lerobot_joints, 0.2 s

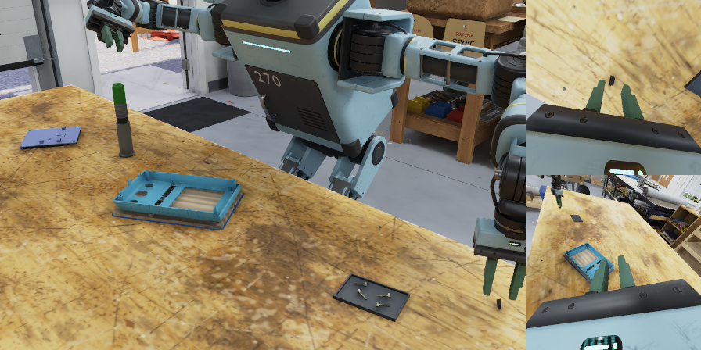R joints 113 85 -68 124 137 -42 110, 461 -240 336, 40 85 -34, 86 -21 47, 18. L joints 124 97 -108 78 -87 75 7, 327 715 37, 0 0 -100, 46 -89 0, 30. Torso joints 362. Base. Camera 1108 933 597, -63 -64 -44, -71 71 -1
{"right_j1.pos": 113.0, "right_j2.pos": 85.4, "right_j3.pos": -68.0, "right_j4.pos": 123.5, "right_j5.pos": 136.6, "right_j6.pos": -41.5, "right_j7.pos": 109.6, "right_grip.pos": 16, "left_j1.pos": 123.7, "left_j2.pos": 97.5, "left_j3.pos": -108.4, "left_j4.pos": 78.0, "left_j5.pos": -87.2, "left_j6.pos": 75.0, "left_j7.pos": 7.3, "left_grip.pos": 27, "t1.pos": 361.6, "forward.pos": 0.0, "left.pos": 0.0, "turn_left.pos": 0.0}

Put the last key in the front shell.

{"right_j1.pos": 113.0, "right_j2.pos": 85.4, "right_j3.pos": -68.0, "right_j4.pos": 123.5, "right_j5.pos": 136.5, "right_j6.pos": -41.5, "right_j7.pos": 109.6, "right_grip.pos": 16, "left_j1.pos": 123.0, "left_j2.pos": 96.7, "left_j3.pos": -109.3, "left_j4.pos": 77.5, "left_j5.pos": -86.6, "left_j6.pos": 73.6, "left_j7.pos": 7.5, "left_grip.pos": 27, "t1.pos": 361.6, "forward.pos": 0.0, "left.pos": 0.1, "turn_left.pos": 0.0}
